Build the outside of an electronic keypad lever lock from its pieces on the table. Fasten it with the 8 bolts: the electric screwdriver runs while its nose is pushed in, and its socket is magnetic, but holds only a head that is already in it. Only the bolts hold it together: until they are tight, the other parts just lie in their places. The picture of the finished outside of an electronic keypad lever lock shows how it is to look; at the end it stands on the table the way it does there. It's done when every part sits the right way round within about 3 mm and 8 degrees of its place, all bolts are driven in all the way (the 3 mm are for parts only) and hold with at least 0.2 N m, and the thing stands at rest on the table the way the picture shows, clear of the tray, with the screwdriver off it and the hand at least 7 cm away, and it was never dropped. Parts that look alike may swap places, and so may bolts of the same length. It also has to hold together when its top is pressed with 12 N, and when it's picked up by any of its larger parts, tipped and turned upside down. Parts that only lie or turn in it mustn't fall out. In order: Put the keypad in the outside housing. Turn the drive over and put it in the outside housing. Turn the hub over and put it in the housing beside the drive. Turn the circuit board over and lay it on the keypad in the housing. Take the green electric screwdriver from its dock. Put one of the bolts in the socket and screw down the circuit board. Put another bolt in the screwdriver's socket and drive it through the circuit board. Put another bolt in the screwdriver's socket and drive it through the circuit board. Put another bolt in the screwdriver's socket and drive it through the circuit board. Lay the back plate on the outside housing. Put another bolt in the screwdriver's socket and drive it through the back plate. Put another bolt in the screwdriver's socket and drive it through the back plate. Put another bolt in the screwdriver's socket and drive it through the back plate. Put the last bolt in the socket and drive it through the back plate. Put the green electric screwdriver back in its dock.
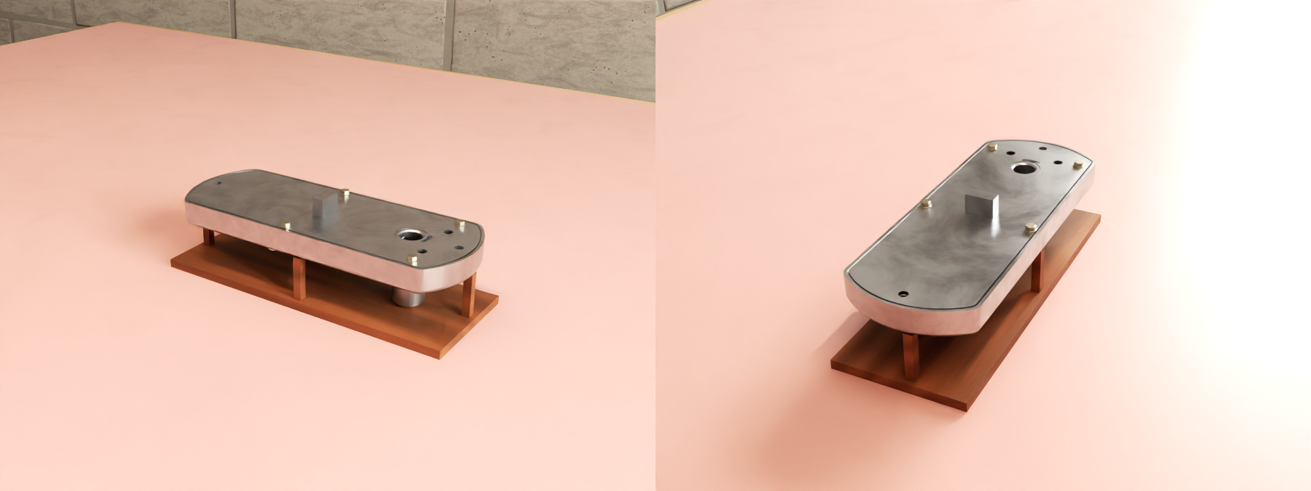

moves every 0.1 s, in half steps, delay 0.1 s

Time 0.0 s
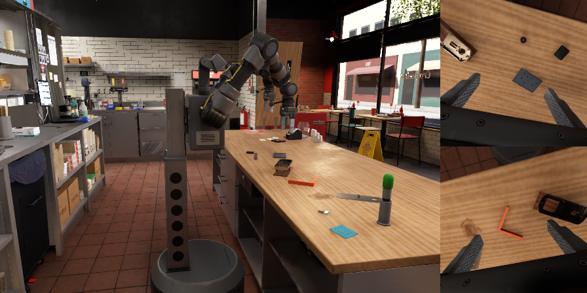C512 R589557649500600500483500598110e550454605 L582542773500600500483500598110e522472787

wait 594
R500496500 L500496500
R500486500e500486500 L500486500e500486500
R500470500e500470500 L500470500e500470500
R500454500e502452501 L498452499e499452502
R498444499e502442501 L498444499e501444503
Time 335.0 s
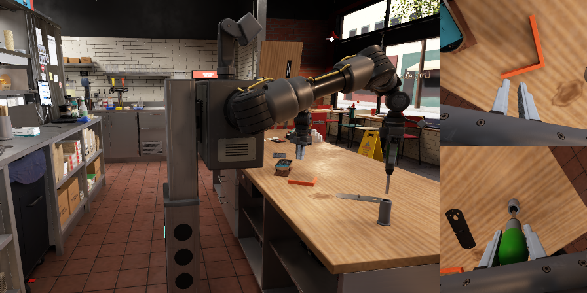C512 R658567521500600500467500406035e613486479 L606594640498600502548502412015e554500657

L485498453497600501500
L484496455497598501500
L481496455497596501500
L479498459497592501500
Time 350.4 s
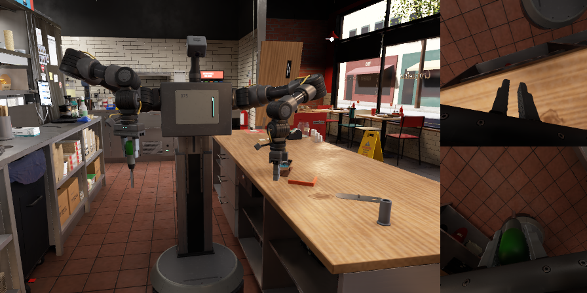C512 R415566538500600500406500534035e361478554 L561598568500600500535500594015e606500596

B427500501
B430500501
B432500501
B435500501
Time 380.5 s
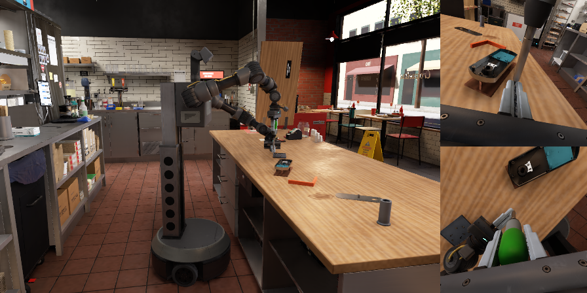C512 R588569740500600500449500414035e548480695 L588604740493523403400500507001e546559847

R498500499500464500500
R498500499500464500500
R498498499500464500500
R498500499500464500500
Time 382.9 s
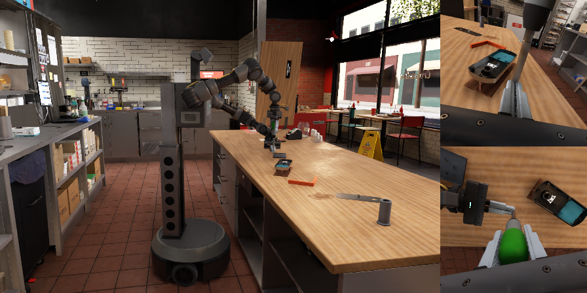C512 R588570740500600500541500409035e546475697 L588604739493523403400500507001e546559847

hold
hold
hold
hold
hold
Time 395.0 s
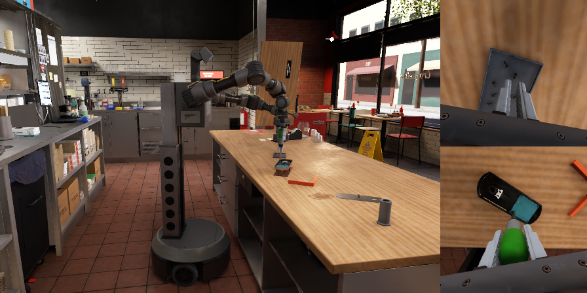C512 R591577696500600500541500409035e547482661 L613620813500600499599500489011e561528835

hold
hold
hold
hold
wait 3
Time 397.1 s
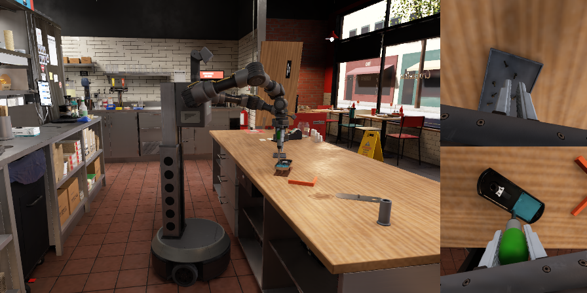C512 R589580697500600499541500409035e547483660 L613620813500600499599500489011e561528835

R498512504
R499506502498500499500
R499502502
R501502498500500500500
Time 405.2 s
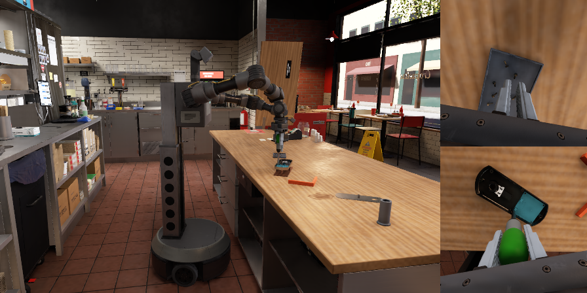C512 R588585698501600500541500409035e548487659 L613620813500600499599500489011e561528835

hold
hold
R500506500e502514496
R500508500
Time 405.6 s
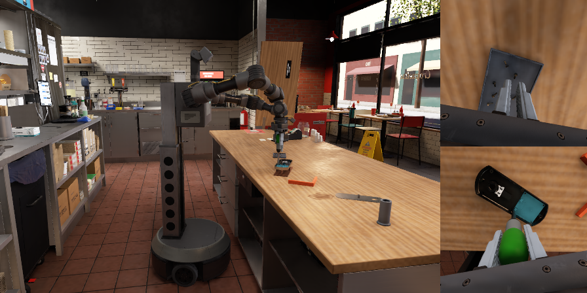C512 R588585698501600500541500409035e548487659 L613620813500600499599500489011e561528835

R498510499
hold
L501506498502502501500
R500508500 L501516498502506501500
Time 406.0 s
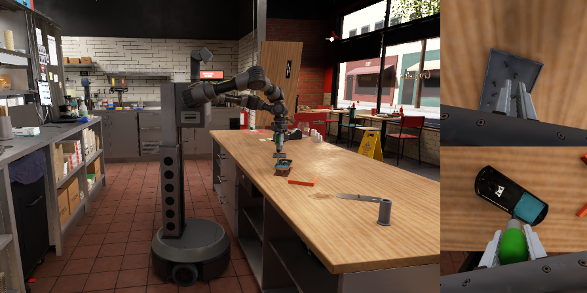C512 R588585698501600500541499409035e548488658 L613620813500600499599500489011e561529835

R500510500 L501526498500506500500
L500530500500506500500
L499524502
R500510500 L502514501
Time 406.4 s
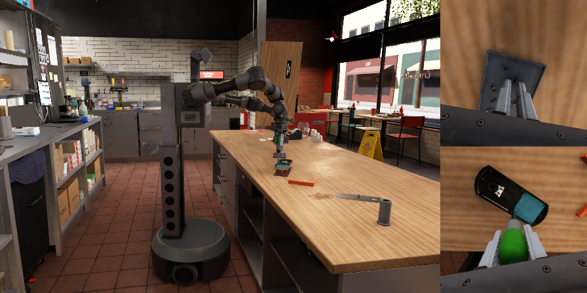C512 R588585698501600500541499409035e548488658 L613625812500600500599500485011e561531833

L503506499
L501504498
hold
L500500500500500500489
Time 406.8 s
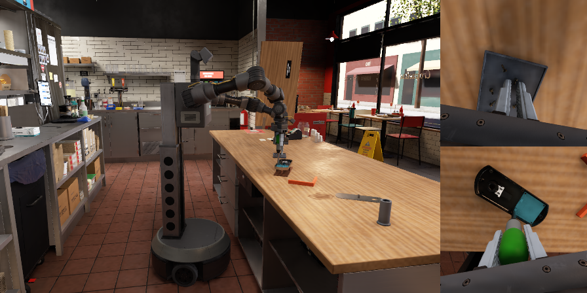C512 R588585698501600500541499409035e548489659 L613626812500600500599500485011e561532832

R500510500
hold
hold
hold
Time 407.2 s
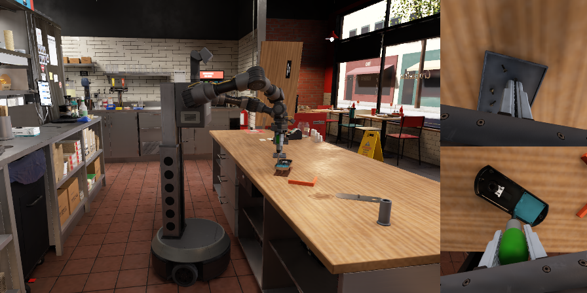C512 R588586698501600500541499409035e548489659 L613626812500600500599500485001e561532832

R500512500
hold
hold
hold
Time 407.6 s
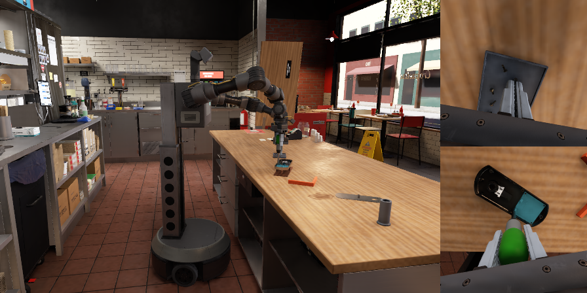C512 R588586698501600500541499409035e548489659 L613626812500600500599500485001e561532832

hold
hold
hold
hold
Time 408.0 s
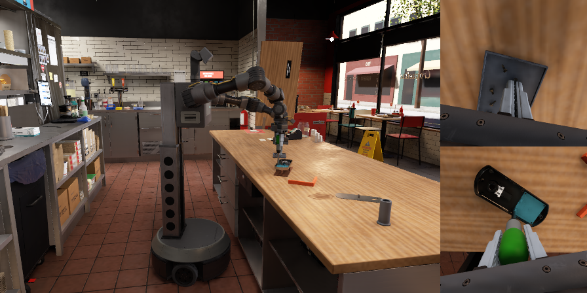C512 R588586698501600500541499409035e548489659 L613626812500600500599500485001e561532832

hold
hold
hold
hold
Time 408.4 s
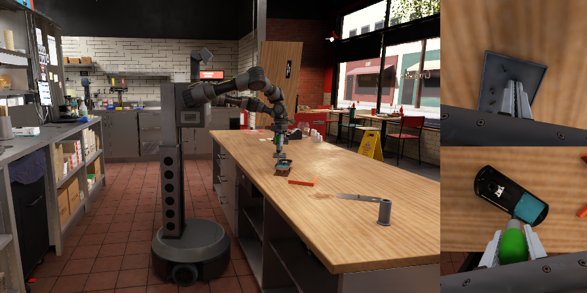C512 R588586698501600500541499409035e548489659 L613626812500600500599500485001e561532832

R500512500
hold
hold
R501510498
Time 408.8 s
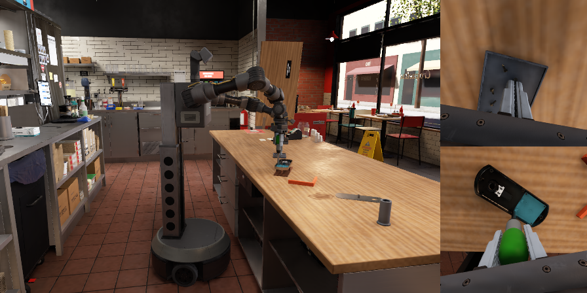C512 R588586698501600500541499409035e548489659 L613626812500600500599500485001e561532832

hold
hold
hold
Re505522491
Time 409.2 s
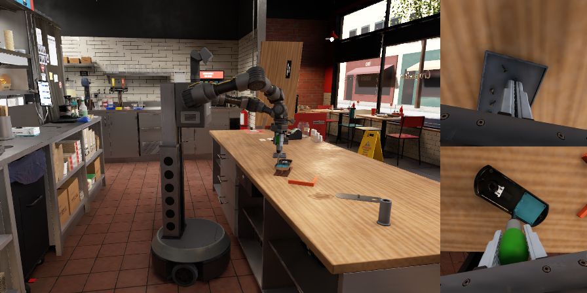C512 R588586698501600500541500409035e548489659 L613626812500600500599500485001e561532832

R500512500
hold
hold
hold
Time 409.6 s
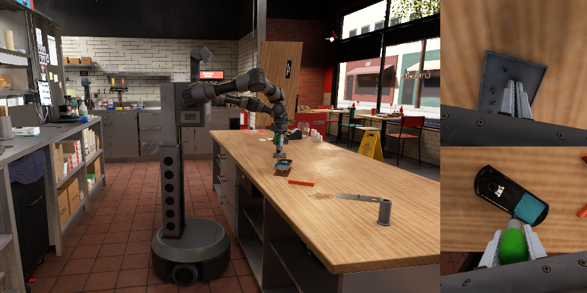C512 R588586698501600500541499409035e549491658 L613626812500600500599500485001e561532832

hold
hold
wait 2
R501508498502498501500
R501506498502496501500
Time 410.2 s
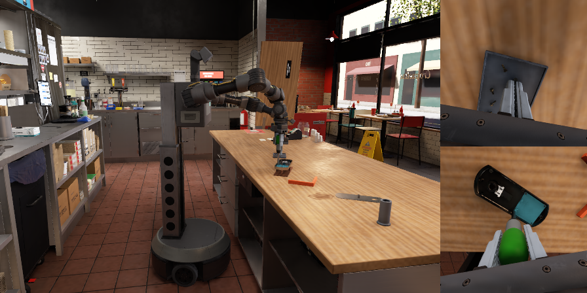C512 R588586698501600500541499409035e549491658 L613626812500600500599500485001e561532832

R501500498500492500500
R503496499500492500500
R503492499500494500500
R501490498
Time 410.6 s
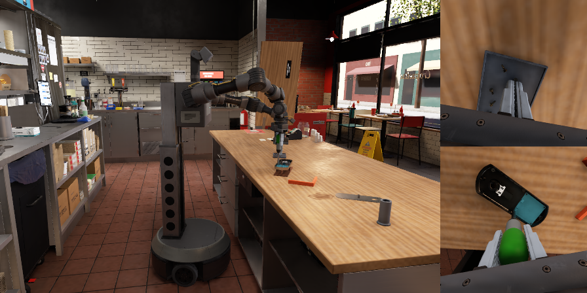C512 R588585697500600500545500411035e548490657 L613626812500600500599500485001e561532832

R501488498
R501486498
hold
R499496502
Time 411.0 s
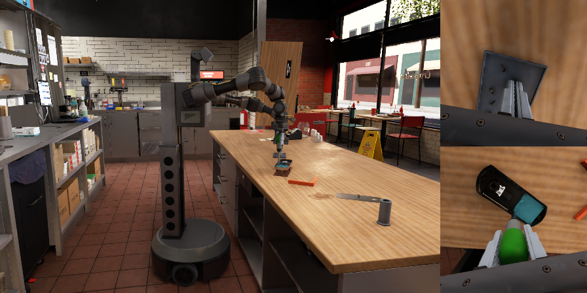C512 R589583697501600500546500411035e548489657 L613626812500600500599500485001e561532832

hold
hold
hold
hold
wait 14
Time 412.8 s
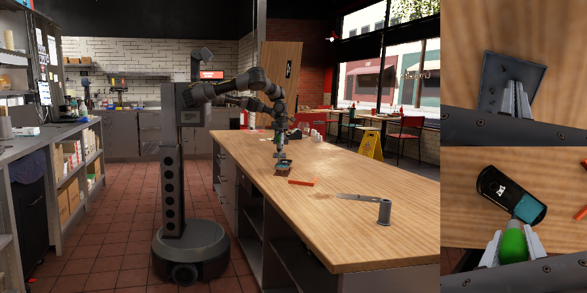C512 R589583697501600500546500411035e548489657 L613626812500600500599500485001e561532832

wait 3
R500496500 L500498500
R500488500 L498492499
R499478502 L497484496498504499500
R499464502 L495474493494512499500
R497456505 L492468482488526500500
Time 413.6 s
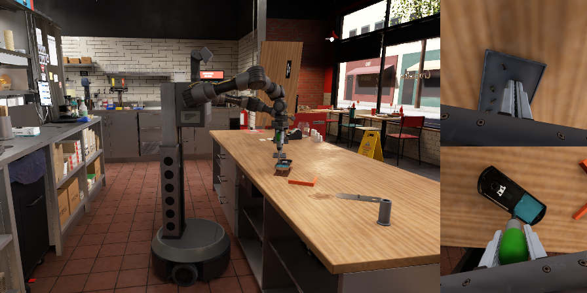C512 R589581697500600500546500411035e548488657 L613624812500600499599500483001e561531833

R497450514 L487468470480546498500
R494458527 L481476455472564496500
R497466539 L478482449464578491500
R496474548 L476484444460586485500e486490550
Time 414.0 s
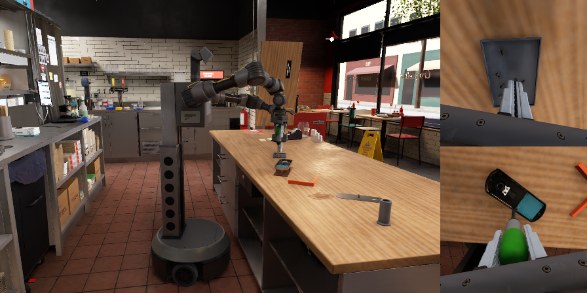C512 R588572701501600500546500411035e546483659 L610619805499599485587493452001e560527840

R498478554 L474484440457588479500
R497480555 L473484437456586471500
R497478555 L473482437455584466500
R496478557 L474484440456582460500
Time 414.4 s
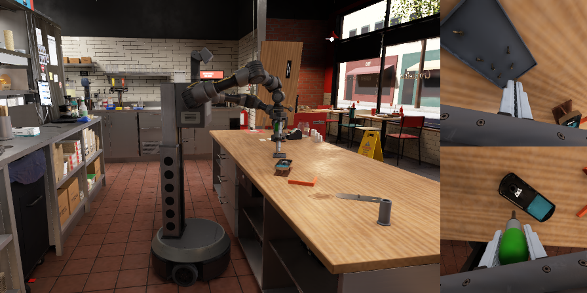C512 R588568711500600500546500411035e547481666 L605616793498591459543463417001e557526849

R496478557e503484549 L473484442456580455500
R494480556 L474484440455576448500
R494480556 L474482440456572444500
R495478554 L471484441456566439500
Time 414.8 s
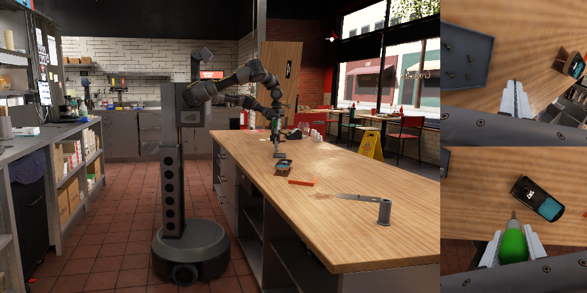C512 R587565722500600500546500411035e548478676 L600612781496576436481436425001e554529855

R494476556 L473482442453562436500
R495480554 L471482441453558431500
R495486550 L473480442454552427500
R497496539 L472480443453546424500
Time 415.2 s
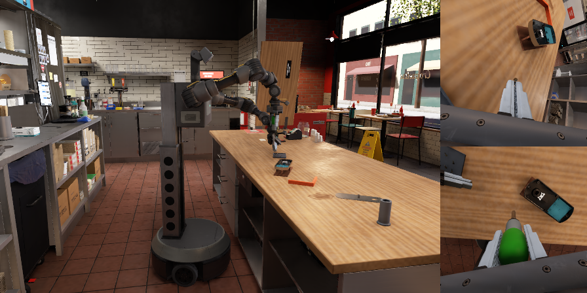C512 R586561733501600500546500411035e547477685 L595609770495556417428440464001e551535858

R498508529 L474482443454542422500
R499518518 L477482442458534427500
R501518507 L481486439464524437500
R500512500 L485488437473516453500
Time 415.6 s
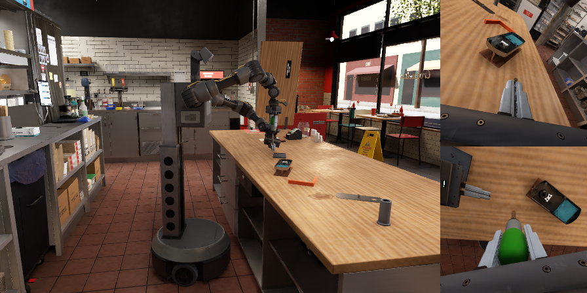C512 R586563739500600500546500411035e548478691 L590605758493532406402481500001e549543857

R498506499 L486492433482508470500
R498504499 L489494432491504484500
R500500500 L490500440
L495500451e513502468
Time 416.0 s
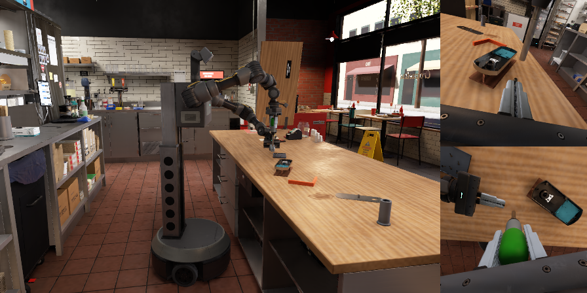C512 R586565739501600500546500411035e548479691 L588604746493523403400500507001e549549851

L496500470
L501498485
L499498493
L500498496
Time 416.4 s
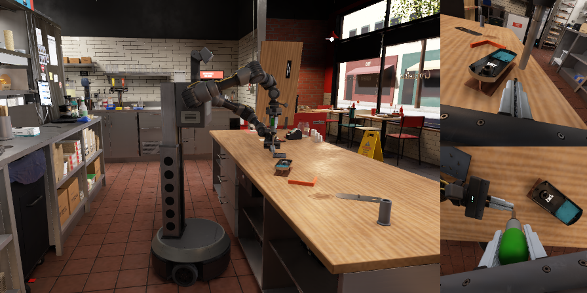C512 R586565739501600500546500411035e548480691 L587604740493523403400500507001e551550846

hold
hold
hold
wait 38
R502504501499500502500
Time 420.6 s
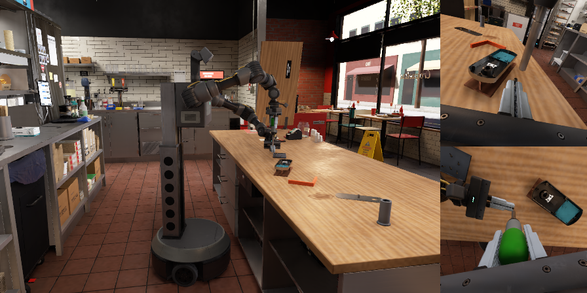C512 R586565739501600500546500411035e548480691 L587604740493523403400500507001e552550846

R508512502
R509516505
R508514507497500501500
R502510505
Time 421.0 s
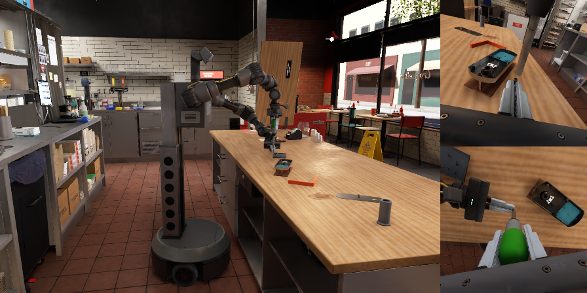C512 R587567739499600500546500411035e549481693 L588604740493523403400500507001e552550846

R498508504497500496500
R496506498500500496500
R496504495
R498502495504504500500
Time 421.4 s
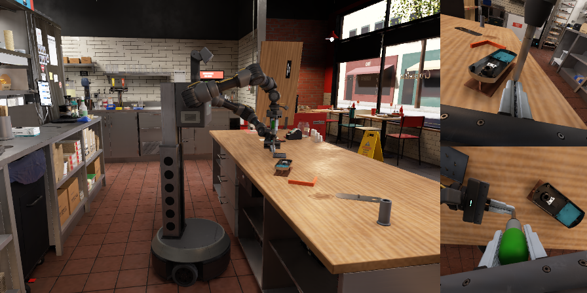C512 R587569740501600499546498411035e549482694 L587604740493523403400500507001e552550846

R501502498504510502500
R502502501502520501500
R499500502499528502500 L500496500498500499500
R497500501500534500500e499500502
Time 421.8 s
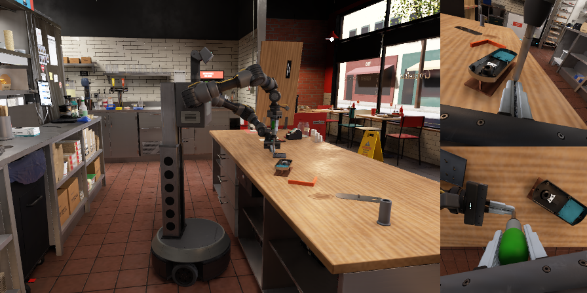C512 R588569739500600500537500407035e550483693 L588604740493524403400500507001e552550846

R497500501500536500500e496492503 L498496499
R498500499500536500500
R500500500500534500500
R500502500500534500500
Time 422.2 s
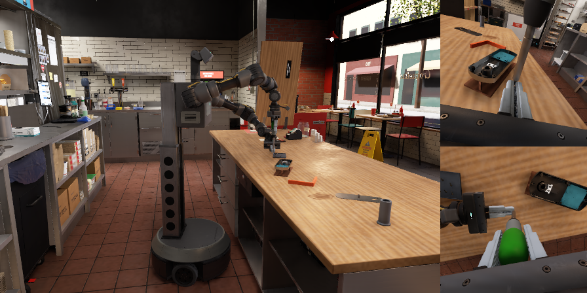C512 R587569740500600500514500401035e549483693 L587604739493523403400500507001e551550846

R500502500500536500500
R500502500500536500500e500500500
R498500499500536500500e497492501
R498500499500536500500
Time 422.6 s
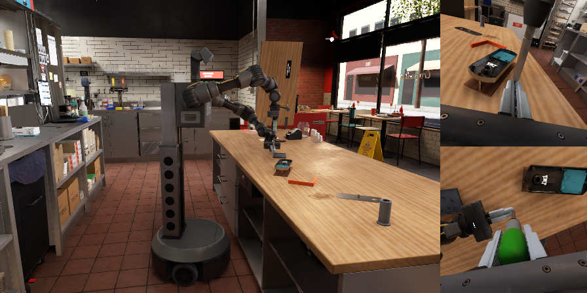C512 R588569740500600500489500401035e550484693 L587604739493523403400500507001e551550846

R499500502500536500500
R500502500500536500500
R502502501500536500500e499500502
R500502500500536500500e497492501
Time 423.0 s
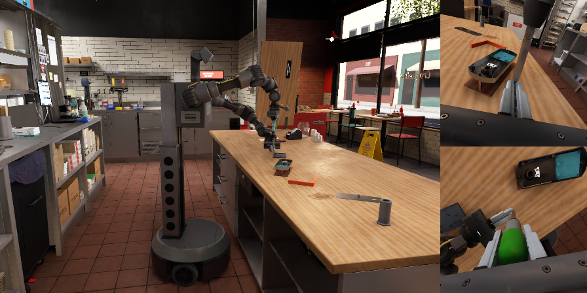C512 R587569740500600500465500406035e550484693 L587604739493523403400500507001e552550846

R499500502500536500500
R499500502501534498500
R500502500500536500500
R501502498500536500500e501500498
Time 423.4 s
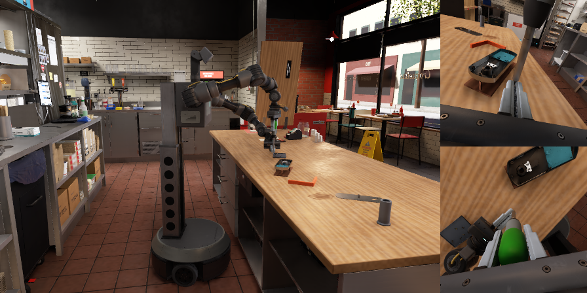C512 R587569740500600500443500418035e550484693 L587604740493523403400500507001e551550846

R501502498500536500500e497492501
hold
R497502501501502498500
R499500502501492498500
